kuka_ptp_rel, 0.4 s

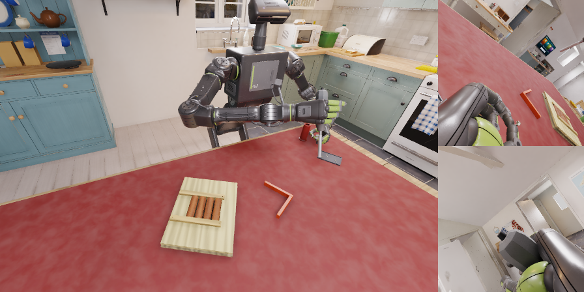R joints 65 48 -65 107 129 6 10, 549 -34 405, 14 99 -6, 88 -10 46, 2, tips 15 39 122, 17 68 124, 6 43 77, -10 38 74, -22 36 71. L joints -16 48 -8 108 129 -41 -6, 355 169 106, -13 -98 -15, -99 12 7, 0, tips 20 -40 107, 19 -52 107, 7 -44 63, -10 -43 56, -22 -42 51. Torso joints 404. Base. Camera 945 -668 681, -72 37 -58, 43 90 3

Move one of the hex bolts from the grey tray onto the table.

R: GRIP(0.4)
L: PTP_REL {A1 -0.94, A2 0.91, A3 0.81, A4 2.04, A5 0.05, A6 1.69, A7 1.79}
